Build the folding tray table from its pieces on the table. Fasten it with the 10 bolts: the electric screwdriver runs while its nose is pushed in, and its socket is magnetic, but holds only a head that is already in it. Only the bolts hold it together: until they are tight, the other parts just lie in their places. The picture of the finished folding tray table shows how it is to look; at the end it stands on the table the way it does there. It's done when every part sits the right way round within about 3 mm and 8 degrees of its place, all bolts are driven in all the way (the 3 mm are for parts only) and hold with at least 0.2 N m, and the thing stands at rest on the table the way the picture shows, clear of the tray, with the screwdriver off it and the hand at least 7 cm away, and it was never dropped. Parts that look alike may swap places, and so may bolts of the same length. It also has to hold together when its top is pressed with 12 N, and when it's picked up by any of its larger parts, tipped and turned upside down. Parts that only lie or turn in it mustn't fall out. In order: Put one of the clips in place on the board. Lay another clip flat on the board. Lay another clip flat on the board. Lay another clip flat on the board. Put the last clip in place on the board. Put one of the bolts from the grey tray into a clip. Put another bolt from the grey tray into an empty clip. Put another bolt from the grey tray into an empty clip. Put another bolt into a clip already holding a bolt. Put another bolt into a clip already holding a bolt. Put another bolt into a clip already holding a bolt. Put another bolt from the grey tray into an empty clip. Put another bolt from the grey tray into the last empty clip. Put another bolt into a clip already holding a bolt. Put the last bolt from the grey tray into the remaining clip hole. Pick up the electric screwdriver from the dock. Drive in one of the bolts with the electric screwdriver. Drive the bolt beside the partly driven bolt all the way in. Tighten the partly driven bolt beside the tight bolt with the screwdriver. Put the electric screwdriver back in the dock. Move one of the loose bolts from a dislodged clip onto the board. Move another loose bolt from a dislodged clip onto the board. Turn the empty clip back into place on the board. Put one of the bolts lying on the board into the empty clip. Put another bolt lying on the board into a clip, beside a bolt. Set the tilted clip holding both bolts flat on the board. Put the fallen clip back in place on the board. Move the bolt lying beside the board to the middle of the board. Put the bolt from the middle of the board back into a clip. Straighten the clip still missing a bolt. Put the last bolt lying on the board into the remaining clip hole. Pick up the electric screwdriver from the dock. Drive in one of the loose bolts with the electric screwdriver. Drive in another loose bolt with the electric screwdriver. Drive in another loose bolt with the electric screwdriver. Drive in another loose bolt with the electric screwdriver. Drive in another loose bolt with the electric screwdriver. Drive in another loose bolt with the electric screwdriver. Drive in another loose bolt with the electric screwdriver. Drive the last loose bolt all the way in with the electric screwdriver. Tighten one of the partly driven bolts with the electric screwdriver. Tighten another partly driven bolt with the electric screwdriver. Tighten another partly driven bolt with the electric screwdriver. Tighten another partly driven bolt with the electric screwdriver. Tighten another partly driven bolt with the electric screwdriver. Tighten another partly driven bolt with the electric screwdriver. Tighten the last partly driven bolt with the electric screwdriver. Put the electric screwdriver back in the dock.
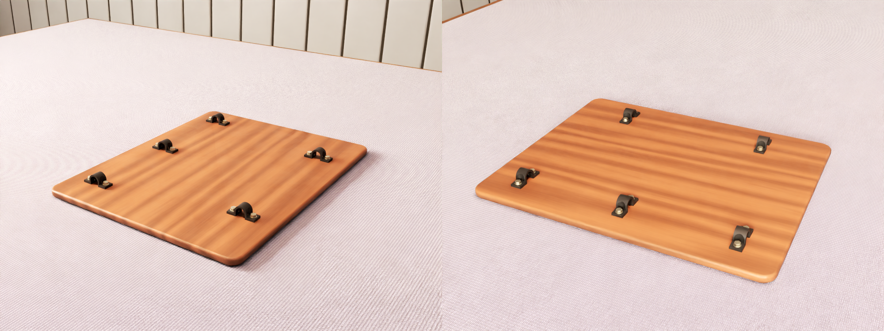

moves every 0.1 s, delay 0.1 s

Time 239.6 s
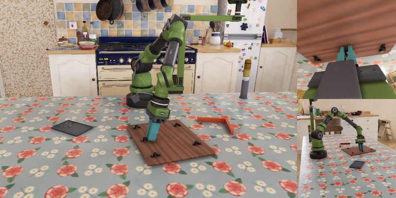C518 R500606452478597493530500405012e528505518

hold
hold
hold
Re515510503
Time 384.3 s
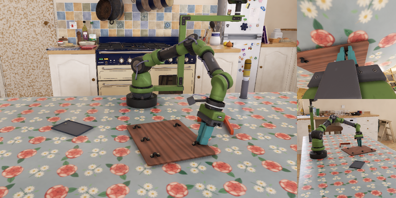C518 R547606445475596492530500405012e549525522

Re504505502
hold
hold
hold
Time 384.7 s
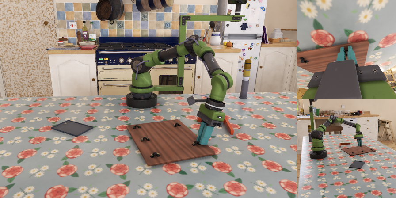C518 R547606445475596492530500405012e550527523

hold
hold
hold
hold
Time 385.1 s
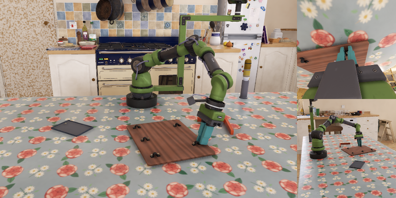C518 R547606445475596492530500405012e550527523

hold
hold
hold
hold
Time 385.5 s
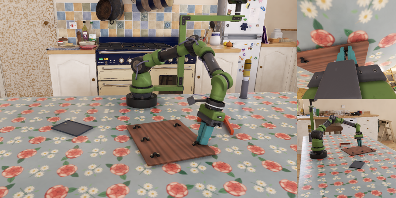C518 R547606445475596492530500405012e550527523

R500499500
R500496500
R500487500
R500477500
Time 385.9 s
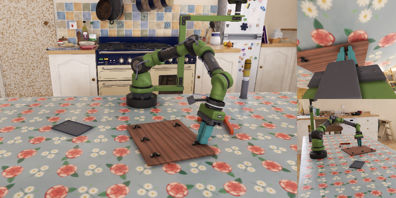C518 R547604445475596492530500405012e549525523

R496475498497502498500
R489482495494506497500
R479490491489513495500
R469496486484520492500
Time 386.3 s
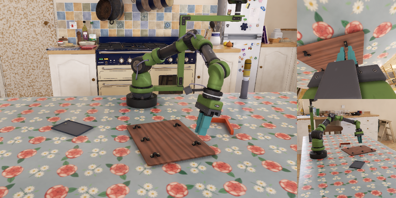C518 R542596443478596486521490403012e548520526

R459498484480525490500e496486509
R452498484478529489500
R448498486477531488500
R446497489478531488500
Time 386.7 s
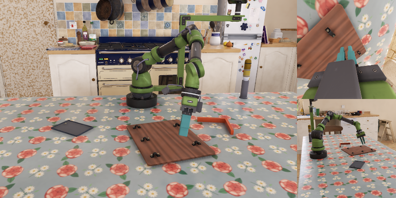C518 R525595438482593467484464408012e547516529

R445497492479531488500
R444497494480532488500
R443499498481531488500
R443499501482531487500
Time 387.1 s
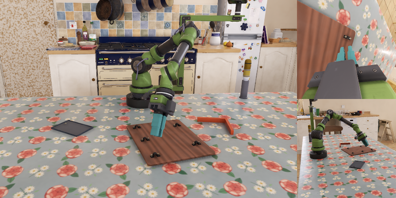C518 R499594435477581447435446446012e542511527

R444499505484531487500
R446499509485530488500
R447499512486529488500
R445499514487530488500
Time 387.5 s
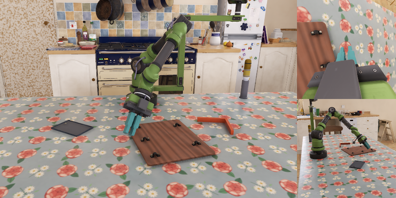C518 R475594439466573441412454493012e532505522

R444499516488531487500
R445500518489532487500
R446500521489532487500
R448501525490533487500
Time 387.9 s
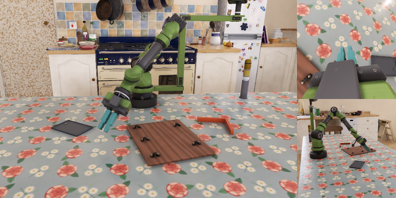C518 R452594447453571448413474542012e524504517

R451502529492534487500
R453502531493534487500
R454502533494535487500
R455501536495536487500
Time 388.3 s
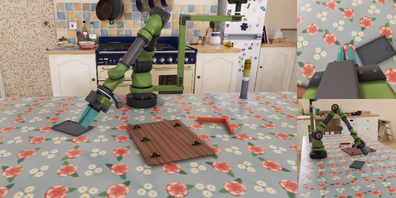C518 R431595460445576466442495582012e503495516

R457500539496537487500
R460500543498538487500
R464500545500539487500
R470500543502538488500
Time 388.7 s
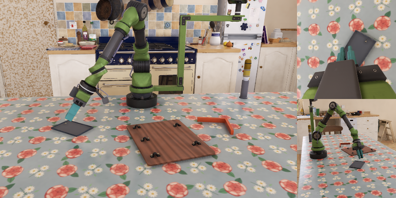C518 R416595476447584489488505599012e486490521

R477502537502532490500
R483504529502524492500
R489509519502516495500
R494516510502509498500e488509491
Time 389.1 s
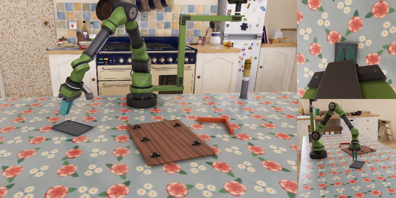C518 R408596490460591511531502595012e475491522

R498519504
R499515501
R500510500500500500500
hold
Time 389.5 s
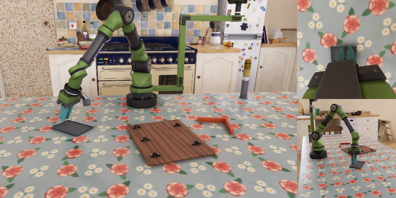C518 R407603492462591515536500593012e471495518

hold
hold
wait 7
R500500500501500502500
R500501500502500506500
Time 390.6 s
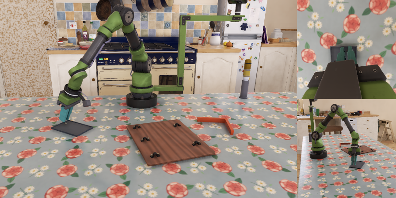C518 R407603492462591515536500593012e471495518

R501502500504500511500
R501502500505500514500
R501501499506500515500
R500501499506500515500
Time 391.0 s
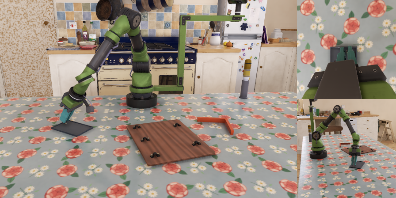C518 R407604492445581521536500593012e482500509

R501502499505500515500
R501502500505500515500
R501501500505500514500
R501501500504500511500
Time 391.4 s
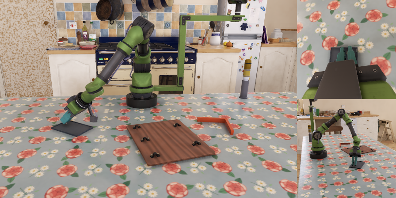C518 R407604492431567527536500593012e492507502

R501501499502500507500
R500502500501500503500
R500502500
R500502500
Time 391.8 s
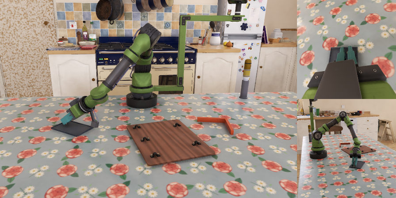C518 R407605492425560528536500593012e499514498

R500503500
R500503500
R500503500
R500500500
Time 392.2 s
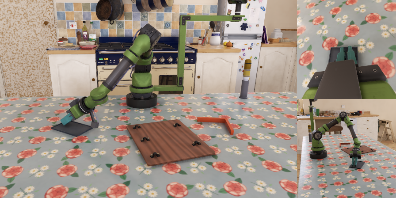C518 R407605491425560529536500593012e499515498

hold
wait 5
R500500500500500500488
hold
hold
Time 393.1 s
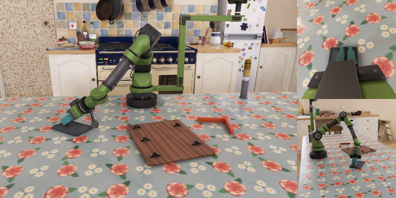C518 R407605492426560528536500593012e499515498

hold
hold
hold
hold
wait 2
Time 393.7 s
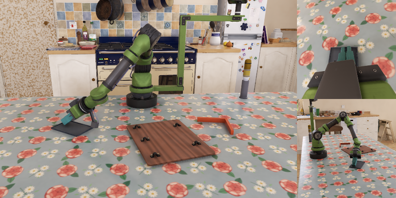C518 R407605492426560529536500593006e499515498

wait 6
R500499500
R500496500
R500490501
R500480500
R501473498501499500500
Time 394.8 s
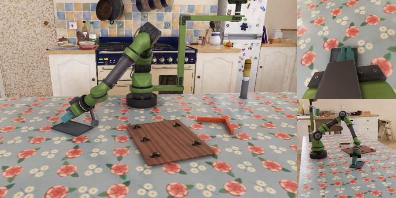C518 R407601492425560528536500593006e499511500

R504474496502497499500
R510481492505493497500
R520490485508486494500
R530498479512480491500
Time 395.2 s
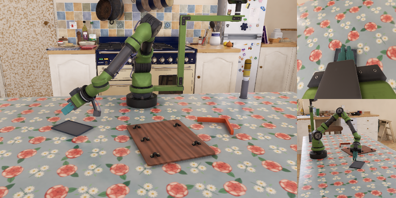C518 R412593488426562524525492597006e501503507

R539501474516475489500
R545501473518471488500
R549501473519469489500
R551502476519468490500
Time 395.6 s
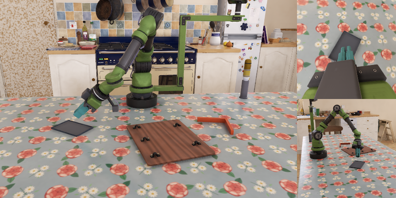C518 R428593478429569512487470595006e502498512

R552502478519467490500
R552501481519466491500
R552501484519465492500
R553501487520464492500
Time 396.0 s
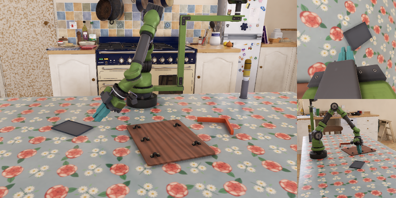C518 R452593468437578498436451559006e504492520

R554502491520464493500
R554502494519464494500
R554502497518463495500
R554501500518462496500
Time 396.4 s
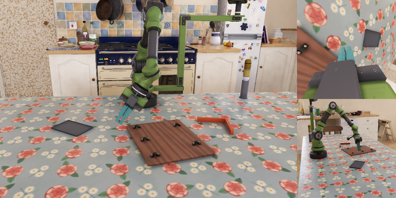C518 R475594464448585490414448503006e504489524

R555501504518461496500
R555501507518460496500
R553501511518460497500
R552501514517460498500
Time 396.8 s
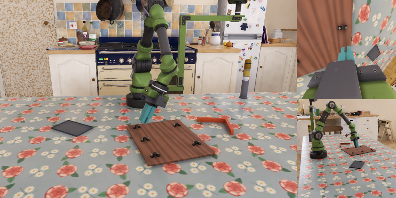C518 R499594467460591486428460443006e504488528

R550501516516460498500
R548502519516460498500
R546502522516460498500
R543501525515460499500
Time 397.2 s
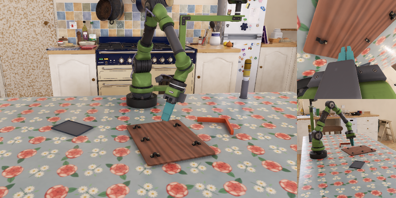C518 R520595475471595488474480406006e505487529

R540501525514462499500
R534502523512466499500
R526502518509474499500
R517504513506483499500
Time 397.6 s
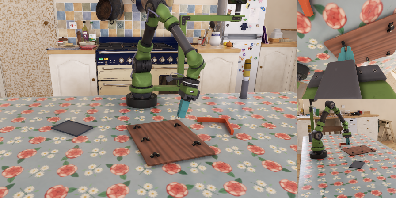C518 R534596484477597492522497402006e507487529

R509510507504491499500
R503514503502496499500
R500513501
R499509500
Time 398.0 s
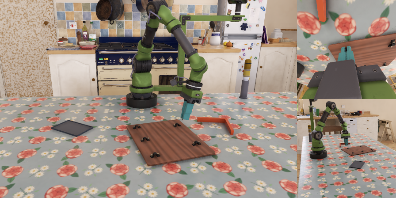C518 R537600486479598493530500405006e508489526

hold
R500501500
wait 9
R499501499
R498502499
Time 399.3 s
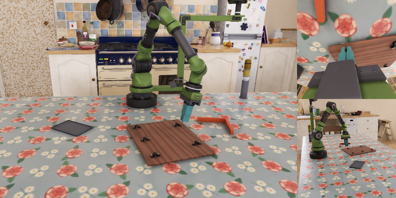C518 R537601486479598493530500405006e508490526

R496503499
R495504499
R495504499
R496504499
